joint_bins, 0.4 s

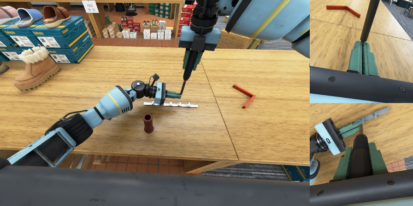R joints 132 22 -86 77 -80 101 66, 570 -113 1021, -2 1 -100, -17 -99 -1, 27. L joints 81 13 -61 66 -51 48 -84, 570 -101 844, -2 -99 -14, -100 2 1, 2. Torso joints 365. Base. Camera 203 4 1259, 60 3 -80, 5 -100 0

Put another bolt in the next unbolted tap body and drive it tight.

128 128 128 128 128 128 128 0 120 122 139 119 137 135 111 0 128 128 128 128
